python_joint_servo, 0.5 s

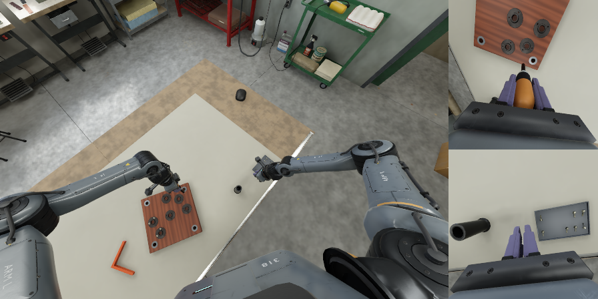R joints 48 51 -113 92 -15 -23 -95, 339 -268 97, 21 18 -96, 49 -87 -5, 9. L joints 74 34 -115 95 -60 -8 72, 386 189 229, -14 -2 -99, 97 20 -14, 31. Torso joints 676. Base. Camera 213 -17 1023, 35 -11 -93, -30 -95 0
right.servo_j([0.833, 0.893, -1.970, 1.604, -0.264, -0.410, -1.651])
right.gripper.move(0.009)
left.servo_j([1.299, 0.591, -2.008, 1.653, -1.052, -0.134, 1.249])
left.gripper.move(0.031)
torso.move(0.676)
base.move(0.000, 0.000, 0.000)

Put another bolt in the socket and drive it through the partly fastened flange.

right.servo_j([0.894, 0.707, -1.951, 1.143, -0.740, -0.138, -1.546])
right.gripper.move(0.010)
left.servo_j([1.293, 0.681, -2.068, 1.416, -1.001, 0.052, 0.957])
left.gripper.move(0.000)
torso.move(0.677)
